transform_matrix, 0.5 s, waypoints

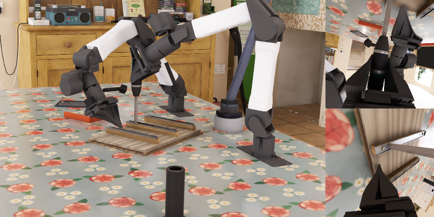R 375 -62 29, -31 50 -81, -46 66 59, 0. L 321 -55 178, 45 -73 -52, 85 52 0, 34. Camera 938 1542 473, -40 -89 -22, -92 40 2
right matrix: -0.829 -0.465 -0.312 0.375 -0.559 0.660 0.503 -0.062 -0.028 0.591 -0.806 0.029; gripper: 0.000
left matrix: -0.271 0.853 0.446 0.321 0.444 0.522 -0.728 -0.055 -0.854 0.001 -0.520 0.178; gripper: 0.034

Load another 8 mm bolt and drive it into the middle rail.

right matrix: -0.829 -0.463 -0.312 0.375 -0.558 0.660 0.503 -0.062 -0.027 0.591 -0.806 0.029
left matrix: -0.276 0.848 0.452 0.321 0.437 0.529 -0.727 -0.055 -0.856 -0.003 -0.517 0.177; gripper: 0.024
